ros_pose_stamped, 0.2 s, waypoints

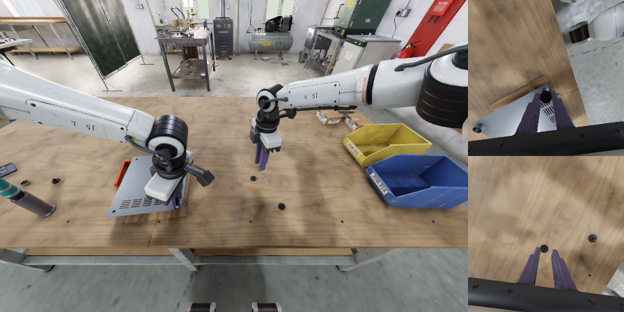R 548 -99 91, 0 0 -100, -96 -26 0, 26. L 387 178 109, 6 24 -97, -97 25 0, 26. Base. Head 0 45. Camera 151 0 532, 71 0 -71, 0 -100 0
right_pose: {position: {x: 0.5481, y: -0.0986, z: 0.0908}, orientation: {x: 0.795, y: -0.607, z: 0.000, w: 0.001}}
right_gripper: {position: 0.0261}
left_pose: {position: {x: 0.3870, y: 0.1779, z: 0.1088}, orientation: {x: -0.606, y: 0.786, z: 0.078, w: 0.100}}
left_gripper: {position: 0.0257}
base: {forward: 0.0000, left: 0.0000, turn_left: 0.000}
head: {pan: 0.000, tilt: 0.787}

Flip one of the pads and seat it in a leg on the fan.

left_pose: {position: {x: 0.3870, y: 0.1779, z: 0.1081}, orientation: {x: -0.606, y: 0.786, z: 0.078, w: 0.100}}
left_gripper: {position: 0.0207}
